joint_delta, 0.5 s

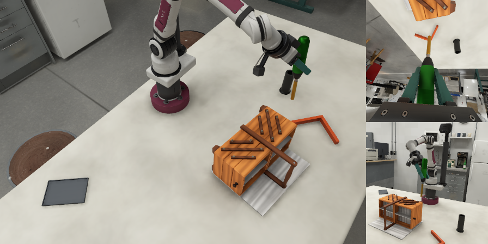R joints 5 15 93 28 69 -111, 469 112 340, 36 59 -72, -90 43 -9, 33. Camera 645 -603 921, -44 45 -78, 77 64 -6

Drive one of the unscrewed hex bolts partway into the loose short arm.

R646460545501467552467
